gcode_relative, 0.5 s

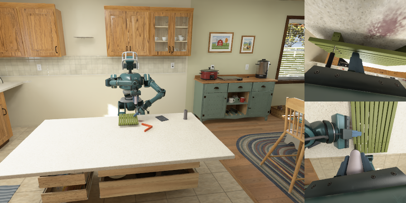R 451 38 961, 1 0 -100, 17 -99 0, 33. L 507 18 811, -11 -73 -67, 99 -14 0, 0. Base. Camera 2499 -86 1568, -95 14 -29, 15 99 0

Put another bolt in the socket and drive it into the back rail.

T1 G91 G1 X0.2 Y0.1 Z-5.4 A0.0 B0.0 C0.0 S1.4
